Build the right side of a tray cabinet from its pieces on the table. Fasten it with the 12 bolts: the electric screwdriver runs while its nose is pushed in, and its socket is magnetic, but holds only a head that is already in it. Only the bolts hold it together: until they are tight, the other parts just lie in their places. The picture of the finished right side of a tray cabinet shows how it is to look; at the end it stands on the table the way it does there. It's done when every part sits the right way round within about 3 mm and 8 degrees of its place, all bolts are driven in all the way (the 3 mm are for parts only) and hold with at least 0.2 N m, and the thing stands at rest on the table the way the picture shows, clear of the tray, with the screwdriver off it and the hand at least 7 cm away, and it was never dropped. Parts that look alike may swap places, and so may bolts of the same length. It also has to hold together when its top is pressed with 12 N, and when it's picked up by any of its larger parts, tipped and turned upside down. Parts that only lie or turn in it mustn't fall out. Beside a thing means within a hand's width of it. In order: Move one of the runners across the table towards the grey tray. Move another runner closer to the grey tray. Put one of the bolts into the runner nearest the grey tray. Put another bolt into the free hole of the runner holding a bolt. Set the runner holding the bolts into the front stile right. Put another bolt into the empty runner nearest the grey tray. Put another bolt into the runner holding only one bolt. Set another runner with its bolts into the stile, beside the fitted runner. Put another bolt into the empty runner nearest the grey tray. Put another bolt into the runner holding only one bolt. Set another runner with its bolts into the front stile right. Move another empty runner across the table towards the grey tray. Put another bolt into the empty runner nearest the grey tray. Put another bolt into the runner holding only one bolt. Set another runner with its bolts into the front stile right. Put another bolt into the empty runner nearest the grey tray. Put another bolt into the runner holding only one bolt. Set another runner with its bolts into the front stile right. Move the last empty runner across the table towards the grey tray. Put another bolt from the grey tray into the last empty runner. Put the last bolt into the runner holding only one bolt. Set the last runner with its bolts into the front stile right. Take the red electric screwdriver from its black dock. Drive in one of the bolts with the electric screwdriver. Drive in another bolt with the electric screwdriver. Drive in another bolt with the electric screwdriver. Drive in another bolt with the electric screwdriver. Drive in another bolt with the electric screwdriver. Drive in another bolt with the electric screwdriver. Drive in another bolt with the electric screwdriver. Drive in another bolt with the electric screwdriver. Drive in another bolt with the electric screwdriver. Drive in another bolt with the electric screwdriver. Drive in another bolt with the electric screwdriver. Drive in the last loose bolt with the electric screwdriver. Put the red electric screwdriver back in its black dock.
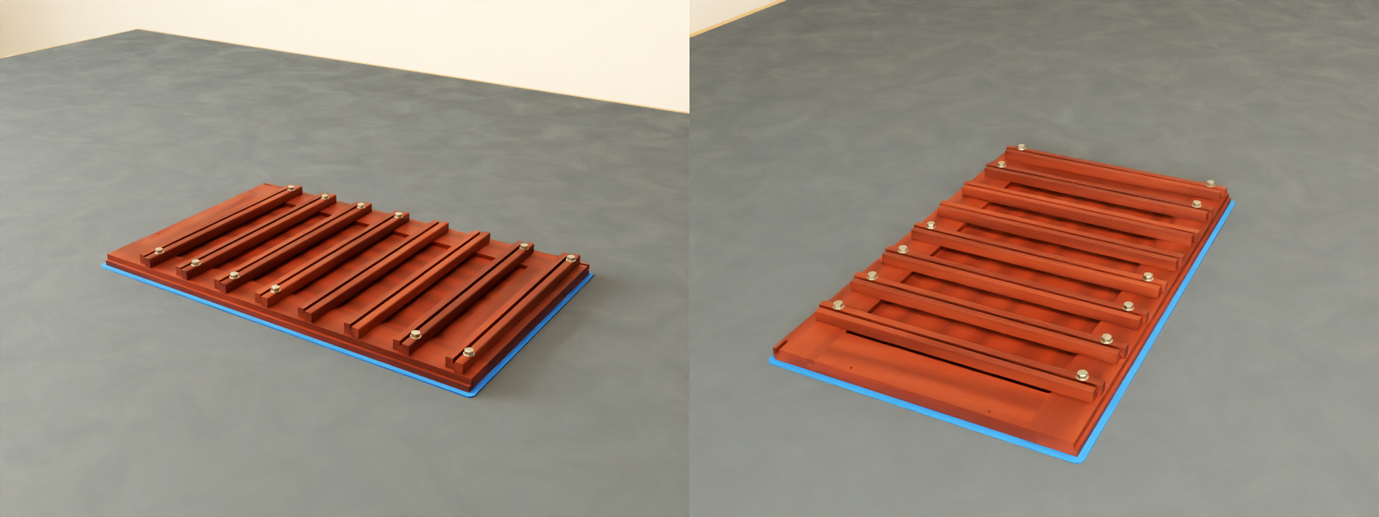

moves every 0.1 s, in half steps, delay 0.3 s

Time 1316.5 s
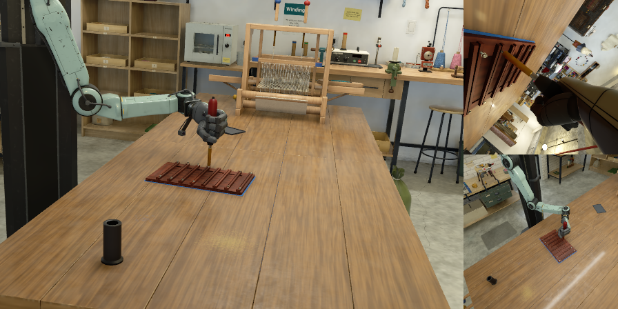C516 R489607661488508401599512489000t544578622i527551578m507549578r487543574e385593694

hold
hold
Rm500502495
Ri502504488
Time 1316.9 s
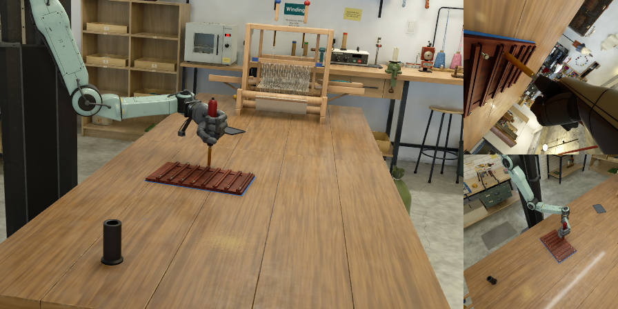C516 R489608661488508401599512489000t544578622i527551578m506549578r487543574e385593694

Rr499507489
R500506500m501501495
hold
hold
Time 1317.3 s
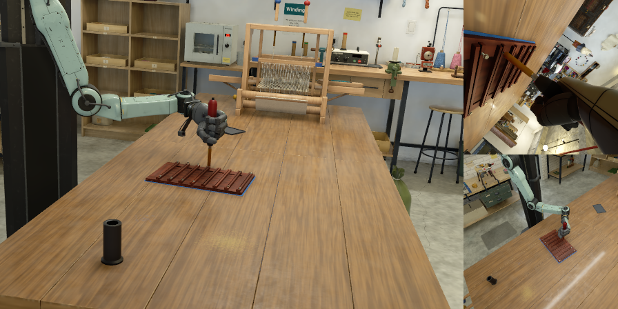C516 R489608661488508401599512489000t544578622i527551578m507549578r487543574e385593694

hold
hold
R500506500
hold
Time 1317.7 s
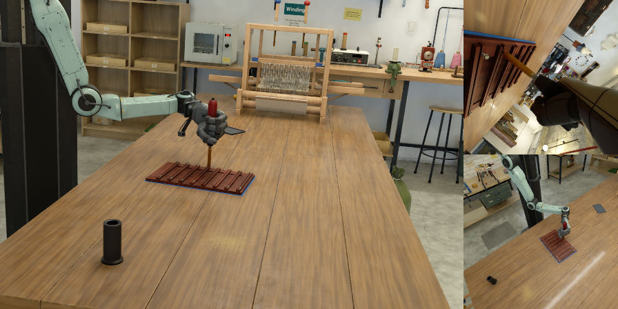C516 R489608661488508401599512489000t544578622i527551578m507549578r487543574e385593694

hold
R500506500i501504488
hold
hold
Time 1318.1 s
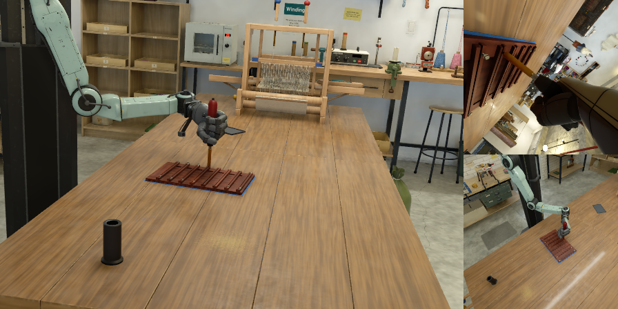C516 R489608661488508401599512489000t544578622i527551578m507549578r487543574e385593694

Rm500501495
R499506499
hold
R500506500t498506497
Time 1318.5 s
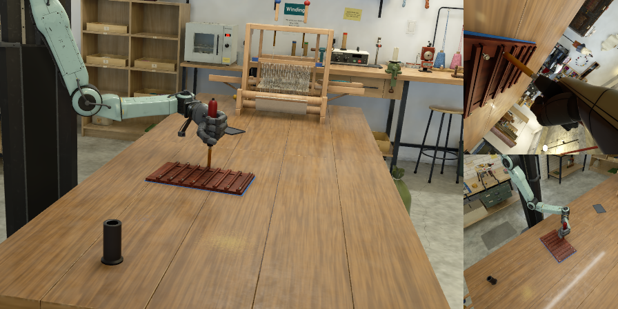C516 R489608661488508401599512489000t544578622i527551578m507549578r487543574e385593694

R500506500
hold
hold
R499506501
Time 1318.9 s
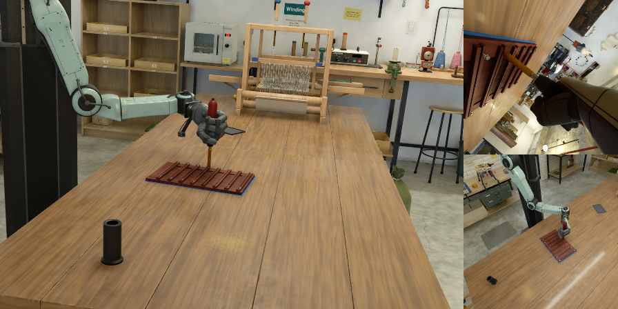C516 R489609661488508401599512489000t544578622i527551578m507549578r487543574e385593694

Rt497506495m499501494
R499506499
hold
R500506500
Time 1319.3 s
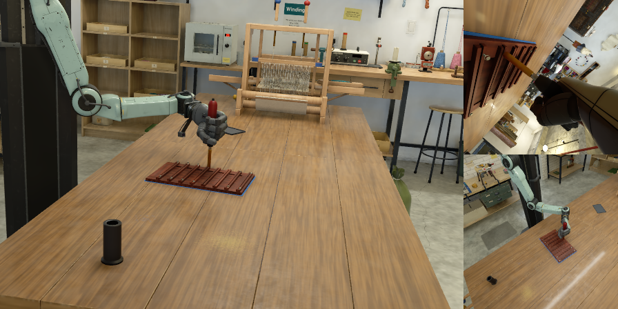C516 R489609661488508401599512489000t544577623i527551578m507549578r487543574e385593694

hold
Rm500502495
R499506499
hold
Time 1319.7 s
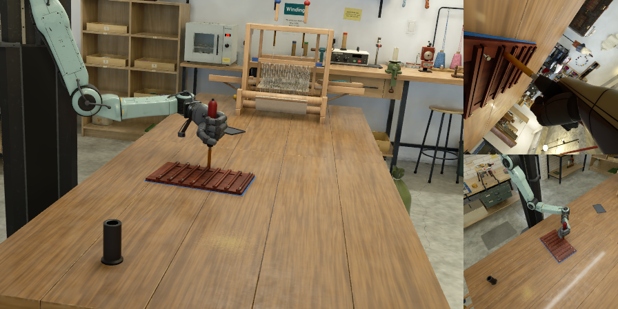C516 R489609661488508401599512489000t544578622i527551578m506548578r487543574e385593694

R497506500
R499506501m501501495
Rt498506496
R500506500r500507489
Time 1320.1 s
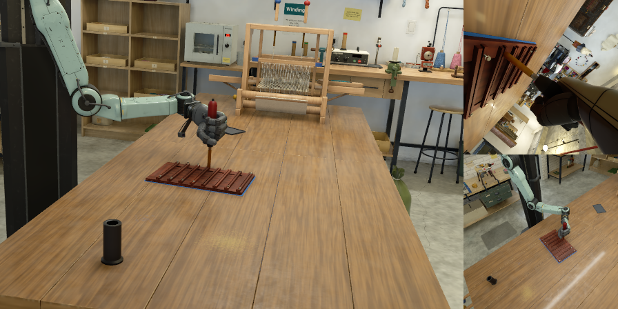C516 R489609661488508401599512489000t544578622i527551578m507549578r487543574e385593694

Ri500504488
hold
hold
hold
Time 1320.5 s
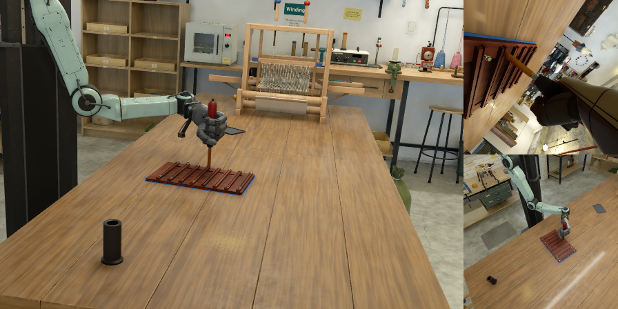C516 R489609661488508401599512489000t544578622i527551578m507549578r487543574e385593694

hold
Ri501504488
hold
hold
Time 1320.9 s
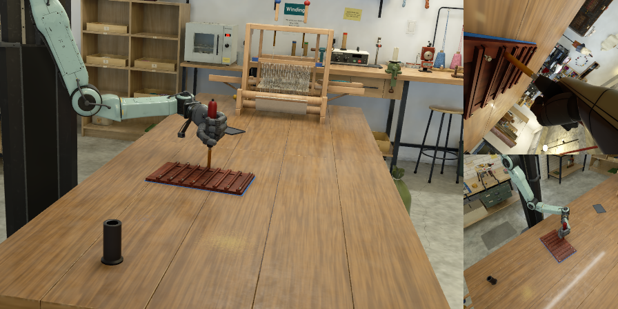C516 R489609661488508401599512489000t544578622i527551578m507549578r487543574e385593694

hold
Rm500501494
hold
hold
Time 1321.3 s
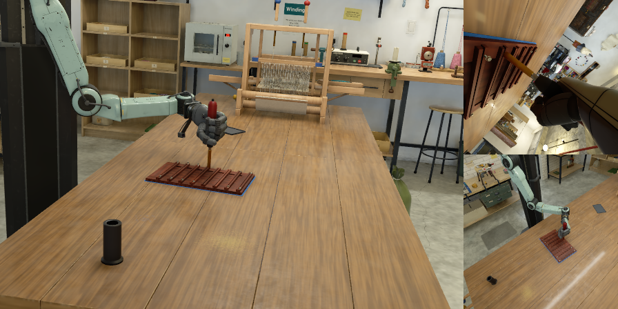C516 R489609661488508401599512489000t544578622i527551578m507549578r487543574e385593694

hold
Ri502504488
Rr499507489
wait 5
Rm499502495
hold
hold
Ri501504488
hold
Rm500502495
hold
hold
Rm501501495
hold
hold
hold
R499500501
R496496504497500497500
R480496508492500483500m500501494r499506488
R464496515488502470500
R457498516487502463500
